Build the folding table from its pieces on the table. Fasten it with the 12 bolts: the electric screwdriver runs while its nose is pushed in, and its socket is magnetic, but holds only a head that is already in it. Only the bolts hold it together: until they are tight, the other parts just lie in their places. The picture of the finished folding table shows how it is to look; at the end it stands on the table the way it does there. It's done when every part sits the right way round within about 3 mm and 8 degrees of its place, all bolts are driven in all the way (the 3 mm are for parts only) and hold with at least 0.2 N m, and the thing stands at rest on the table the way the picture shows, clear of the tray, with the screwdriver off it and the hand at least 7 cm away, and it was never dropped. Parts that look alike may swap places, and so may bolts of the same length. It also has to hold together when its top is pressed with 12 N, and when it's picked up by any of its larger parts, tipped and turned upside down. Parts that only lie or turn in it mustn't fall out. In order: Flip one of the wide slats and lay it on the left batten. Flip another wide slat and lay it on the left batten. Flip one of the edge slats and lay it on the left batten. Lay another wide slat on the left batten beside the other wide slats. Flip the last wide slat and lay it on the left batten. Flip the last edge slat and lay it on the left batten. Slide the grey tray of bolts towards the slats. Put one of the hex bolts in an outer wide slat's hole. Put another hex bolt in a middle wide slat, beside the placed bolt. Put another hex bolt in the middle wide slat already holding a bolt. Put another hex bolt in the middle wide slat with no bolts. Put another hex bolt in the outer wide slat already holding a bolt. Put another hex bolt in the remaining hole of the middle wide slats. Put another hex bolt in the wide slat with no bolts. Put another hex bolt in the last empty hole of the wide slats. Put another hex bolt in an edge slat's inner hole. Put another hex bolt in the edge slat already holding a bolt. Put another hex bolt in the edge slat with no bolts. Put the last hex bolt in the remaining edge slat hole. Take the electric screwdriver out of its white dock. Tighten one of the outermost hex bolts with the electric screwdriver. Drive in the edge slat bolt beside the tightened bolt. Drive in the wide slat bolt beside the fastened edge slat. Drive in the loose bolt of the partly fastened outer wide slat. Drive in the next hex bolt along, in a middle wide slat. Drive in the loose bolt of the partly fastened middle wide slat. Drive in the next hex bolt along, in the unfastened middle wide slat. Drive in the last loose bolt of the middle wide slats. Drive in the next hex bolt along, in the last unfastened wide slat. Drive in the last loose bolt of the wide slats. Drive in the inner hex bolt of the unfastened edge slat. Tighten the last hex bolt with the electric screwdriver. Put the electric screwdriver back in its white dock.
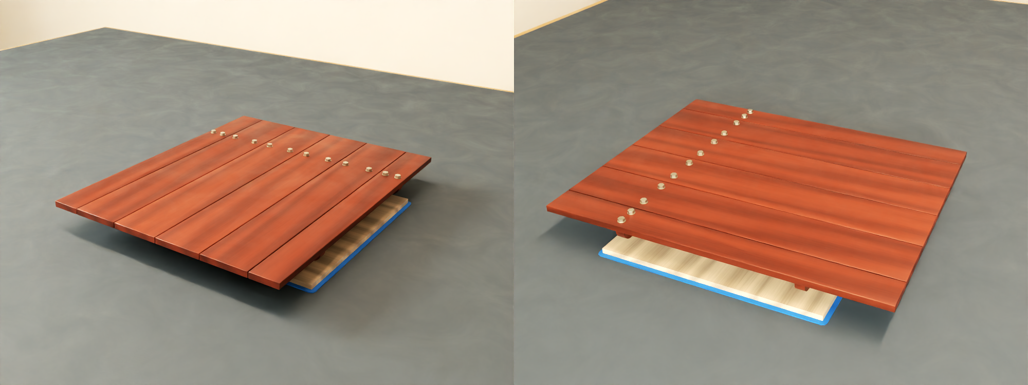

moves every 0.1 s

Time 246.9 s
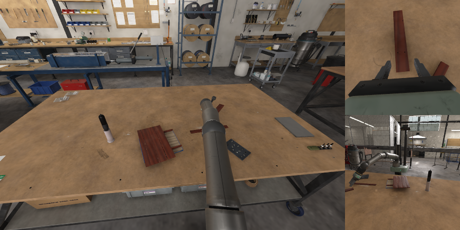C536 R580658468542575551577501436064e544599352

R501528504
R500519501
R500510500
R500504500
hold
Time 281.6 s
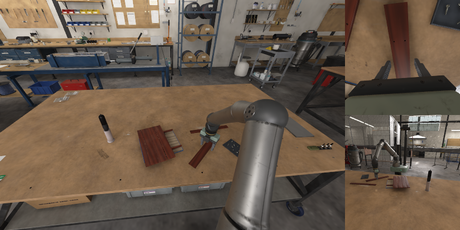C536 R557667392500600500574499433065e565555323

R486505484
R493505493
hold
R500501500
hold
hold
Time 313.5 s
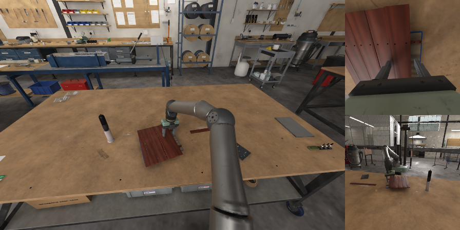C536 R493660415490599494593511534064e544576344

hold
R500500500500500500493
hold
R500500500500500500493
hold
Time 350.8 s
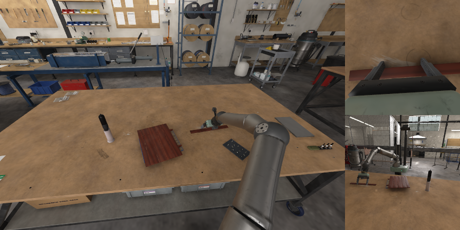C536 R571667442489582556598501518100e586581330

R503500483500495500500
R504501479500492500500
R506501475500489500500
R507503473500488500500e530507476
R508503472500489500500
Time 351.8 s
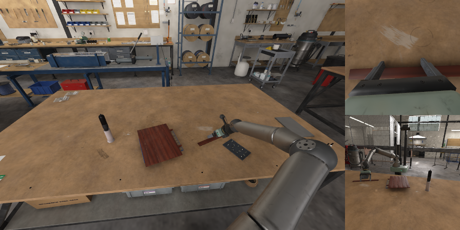C536 R577667421473582551590502544100e606584312

hold
hold
hold
R500500500
hold
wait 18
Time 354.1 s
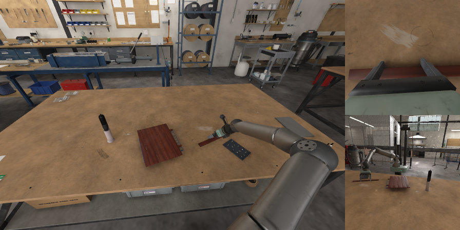C536 R577667420473582550589501546100e606584311

R500492500
R499481499500499500500
R494471496498492498500
R489467492495484496460
R483475487492475494460
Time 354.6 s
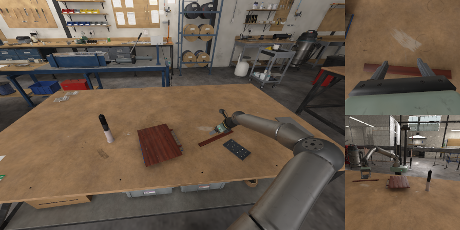C536 R574655418469586541580500560065e606580310

R478487483491468492465e495507513
R475496482491465490500
R475499481492464488500
R474499481494464487500
R475500481496465486500e482495516
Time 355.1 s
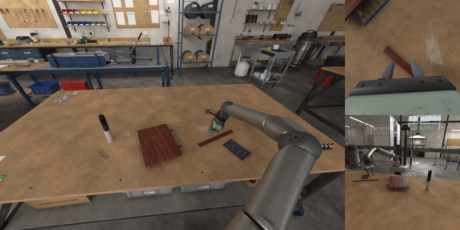C536 R560653408473596508526499597045e599581318

R476501480498465486500
R476502480500465486500
R478508482501467487500
R480517484502470488500e489496507
R486524488502478491500
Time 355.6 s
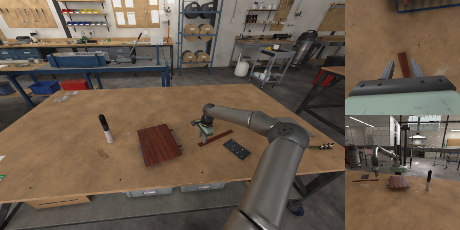C536 R546658398497600500465499594045e591576323

R492528493502487495500
R496527497501494498500
R498522499
R498514500
R499507501
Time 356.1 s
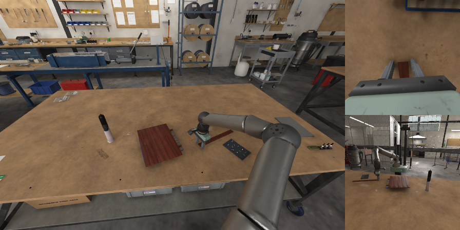C536 R545669396500600501457500590045e590580326

hold
R500502500
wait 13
R500502500500500500496
hold
R500502501500500500496
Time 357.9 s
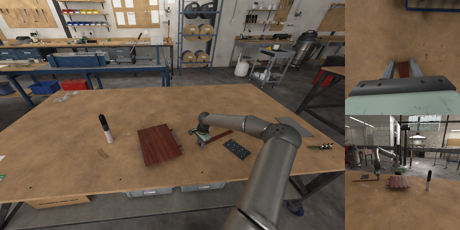C536 R545669396500600501457499590041e590580326

R500502501500500500496
R500502500500500500496
hold
R500502500500501500496
hold
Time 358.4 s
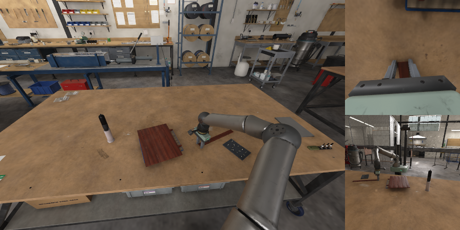C536 R545669396500600501457499590032e590580326

R500502500500500500496
hold
R500502500500500500496
hold
R500502500500500500496
R500502500500500500505
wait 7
R500501500500500500509
R498492499e501498498
R495480498
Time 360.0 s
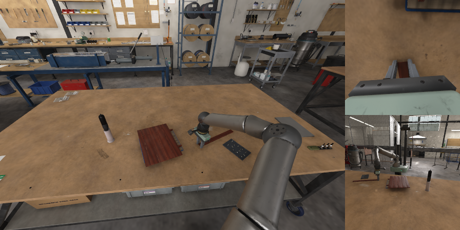C536 R544668396500600501457499590029e590579326

R489466495
R483457492500500500509
R476455488e490475491
R470459485
R467463483
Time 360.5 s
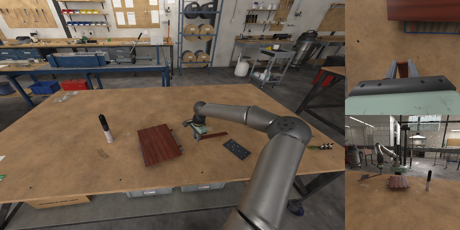C536 R533647391500600501457499590029e586567321

R466464482
R465466482e485481494
R465467482
R464467482
R463466482
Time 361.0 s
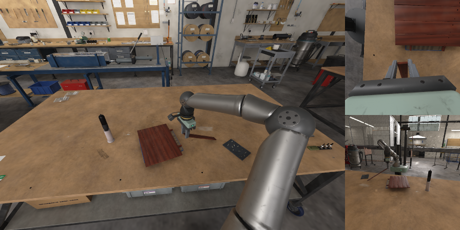C536 R514628381500600501457499591029e577555317

R470462486e483486495
R481457491
R502459502
R523464513
R538471521
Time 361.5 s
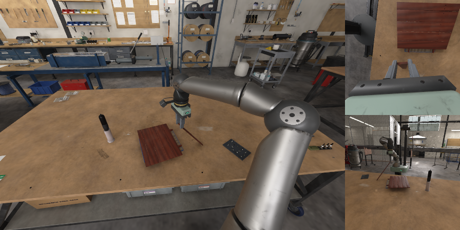C536 R510606379499600501457499590029e572549312

R542476523e511506500
R543482523
R545486522
R545491522
R543495523
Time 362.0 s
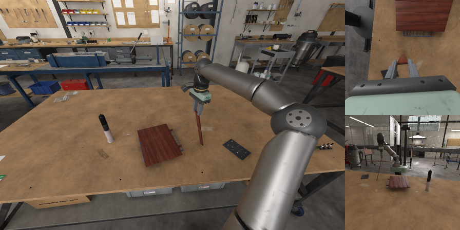C536 R533596391499600501457499590029e577552313

R535498519e506511509
R524500512
R513501506
R505501503
hold
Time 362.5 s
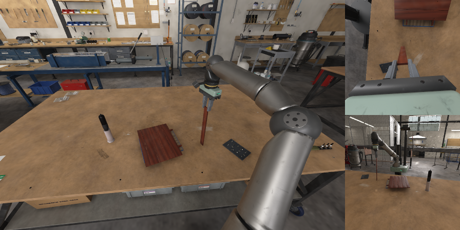C536 R545595397499600501457499590029e579556315

hold
hold
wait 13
R500496499
R500485497
R496478490499497501500
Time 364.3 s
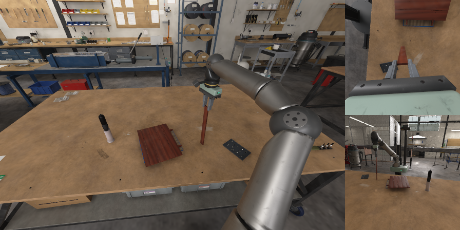C536 R545592396499600501457499590029e578555315

R490480476498492502500
R486488464498489503500e511489477
R482495457498487504500
R480500455497486504500
R479502454496486504500
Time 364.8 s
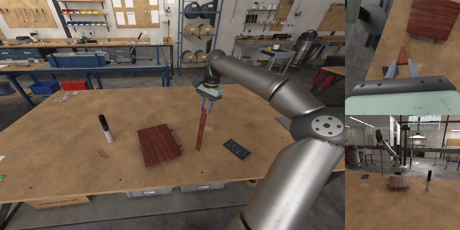C536 R537586377494600497440499580029e583549302

R482504458495487505500e514500483
R488507467493488506500
R499512484491490508500
R512518507490495509500
R522521524489499510500
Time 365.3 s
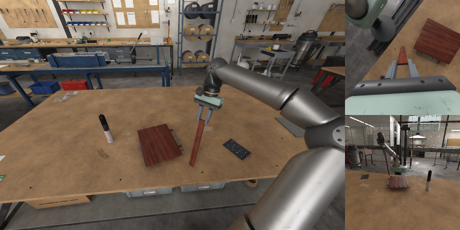C536 R535592366484597482426500567029e591554301

R524521528489500509500
R524520529491500507500
R526520533495500504500e495519526
R528522536
R529525535501500499500
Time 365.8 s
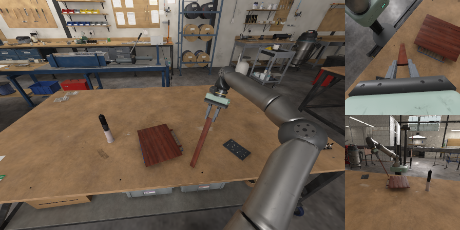C536 R549603384473591469425501567029e591568317

R529529534503500497500e491512518
R527532532506500495500
R524533531507500494500
R523536529507500494500
R520538526508500494500
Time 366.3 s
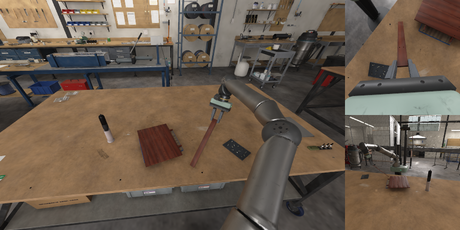C536 R563620401480595477425501567029e588576326

R520539524509500494500
R518541522508500494500
R516543519508500494500
R514545517508500493500
R512546515508500493500
